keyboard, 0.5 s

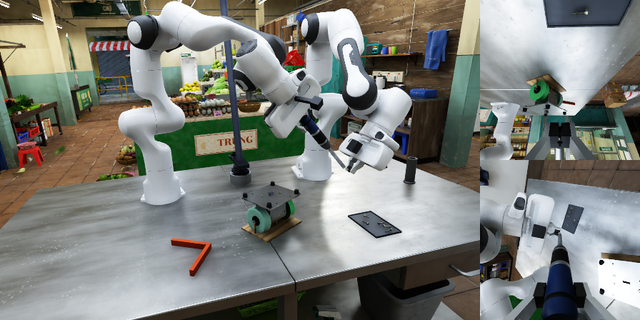R 193 181 888, 62 77 16, -63 61 -48, 31. L 346 348 928, -57 81 -15, 25 0 -97, 3. Camera 541, -1 31 95, 100 5 0

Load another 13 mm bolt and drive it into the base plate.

R> x31 L> a6 r6 s1 x3
